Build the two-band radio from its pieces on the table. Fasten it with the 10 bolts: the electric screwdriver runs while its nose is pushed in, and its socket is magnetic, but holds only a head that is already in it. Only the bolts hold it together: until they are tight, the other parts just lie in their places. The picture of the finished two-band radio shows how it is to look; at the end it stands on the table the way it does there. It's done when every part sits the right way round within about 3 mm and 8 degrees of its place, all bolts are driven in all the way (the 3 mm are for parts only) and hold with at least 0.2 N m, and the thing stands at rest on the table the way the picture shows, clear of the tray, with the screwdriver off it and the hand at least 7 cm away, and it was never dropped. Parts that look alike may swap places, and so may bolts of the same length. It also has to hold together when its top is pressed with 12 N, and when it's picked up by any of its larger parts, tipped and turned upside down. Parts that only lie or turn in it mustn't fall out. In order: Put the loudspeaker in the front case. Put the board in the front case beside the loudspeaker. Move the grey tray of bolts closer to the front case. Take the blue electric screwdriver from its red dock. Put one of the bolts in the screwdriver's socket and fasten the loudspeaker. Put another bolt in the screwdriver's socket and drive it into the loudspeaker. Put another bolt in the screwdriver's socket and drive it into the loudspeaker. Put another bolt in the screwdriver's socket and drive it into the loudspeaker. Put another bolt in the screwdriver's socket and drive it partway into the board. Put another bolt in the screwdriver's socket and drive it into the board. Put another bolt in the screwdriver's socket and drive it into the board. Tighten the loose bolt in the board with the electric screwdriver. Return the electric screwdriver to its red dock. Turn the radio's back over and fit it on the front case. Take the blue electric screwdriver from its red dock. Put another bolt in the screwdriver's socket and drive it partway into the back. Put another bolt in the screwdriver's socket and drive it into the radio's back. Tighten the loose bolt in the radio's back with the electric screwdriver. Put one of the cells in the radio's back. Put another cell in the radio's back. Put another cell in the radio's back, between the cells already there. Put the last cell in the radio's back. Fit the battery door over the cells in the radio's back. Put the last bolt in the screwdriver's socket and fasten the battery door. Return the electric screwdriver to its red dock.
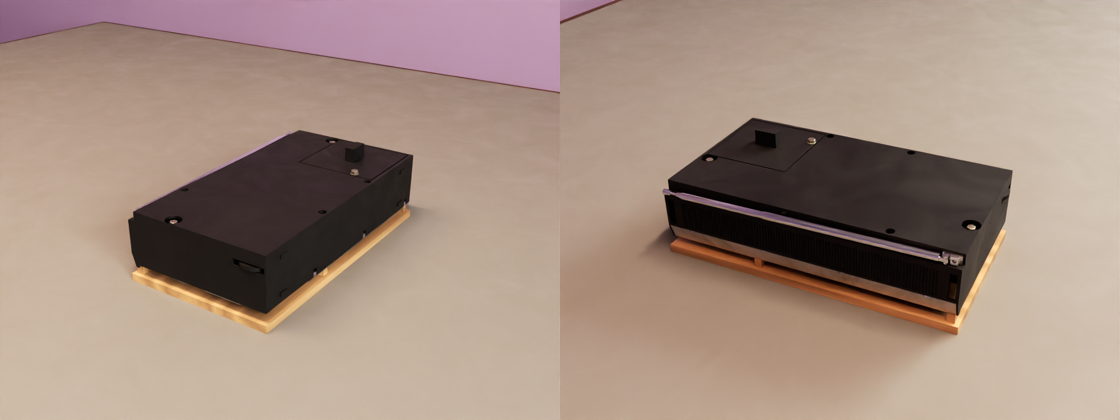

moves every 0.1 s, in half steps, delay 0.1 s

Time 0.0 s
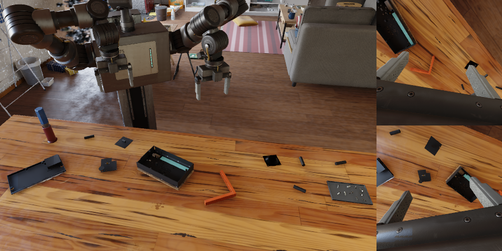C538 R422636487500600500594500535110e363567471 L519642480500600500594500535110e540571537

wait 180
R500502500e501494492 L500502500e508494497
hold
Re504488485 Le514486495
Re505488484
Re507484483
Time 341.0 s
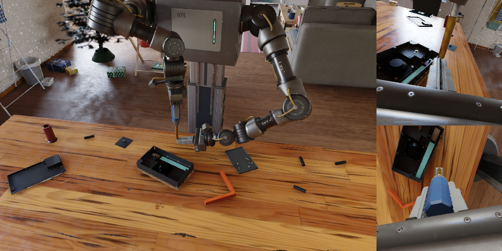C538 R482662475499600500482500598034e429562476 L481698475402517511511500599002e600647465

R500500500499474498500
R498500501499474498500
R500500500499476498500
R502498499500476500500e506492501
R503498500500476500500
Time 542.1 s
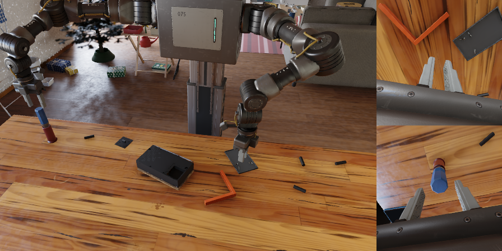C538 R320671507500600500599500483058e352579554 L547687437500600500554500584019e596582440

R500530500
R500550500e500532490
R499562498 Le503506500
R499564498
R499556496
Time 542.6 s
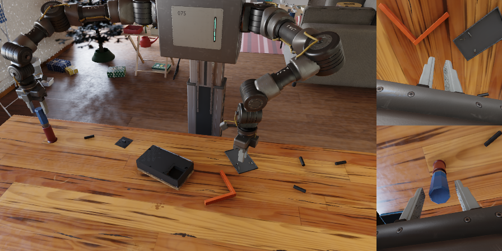C538 R319681507500600500599500483058e352584552 L547687437500600500554500584019e596582440

R500538497
R500524500
R500510500
R500504500
hold
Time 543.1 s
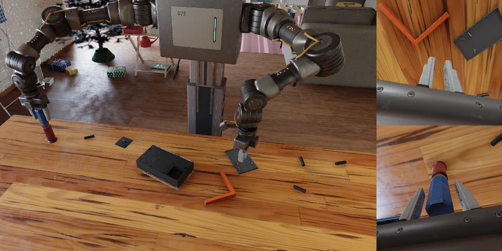C538 R319689506500600500599500483058e352588549 L547687437500600500554500584019e597582440

R500500500500500500460
R500498500500500500460
R500498500500500500460
R500500500500500500460
R498500501501500502465
R498500501
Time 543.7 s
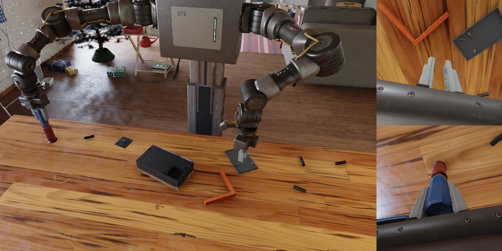C538 R319689506500600500599499483034e352589549 L547687437500600500554500584019e597582440

hold
hold
hold
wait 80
R498492501 L504502505500496500500
R498480501 L509508516500490500500
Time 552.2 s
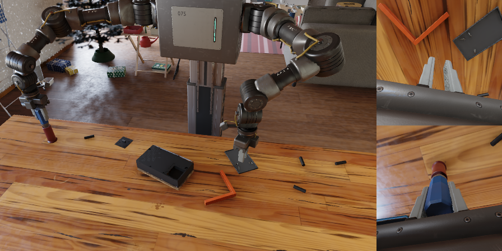C538 R320689506500600500599500483034e352588549 L547687437500600500554500584019e597582440

R500454503 L520518535500478500500
R504422502 L534530554500466500500
R506398501 L543542570500456500491
R504386499 L549548581500450500500
R520390493 L547554582501450502500e548566525
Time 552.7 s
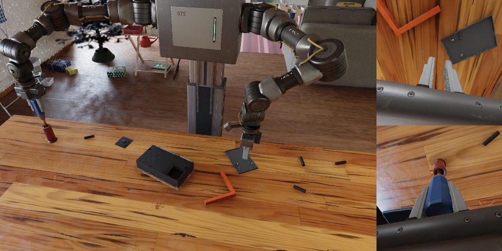C538 R319673507499600500599501483034e351583553 L554694448501600500530500595015e602588442

R544406483500498500500e500462517 L541558574501456502500
R573434471500492500500 L534562557500468500500e533566525
R595462463500484500500e502466499 L524562537
R605488461500478497500 L515560521
R604494456500474497500 L506542505
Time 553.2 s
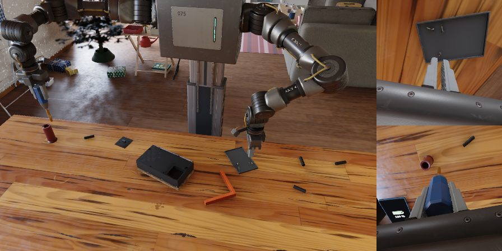C538 R335656501499600500600501490034e351575557 L563709463501600500503500600009e611603447

R604498456500472497500 L502528503
R607494457500472500500e509482459 L500512500
R612494460500472500500e515468452
R615496464500472500500
R617498464500472497500
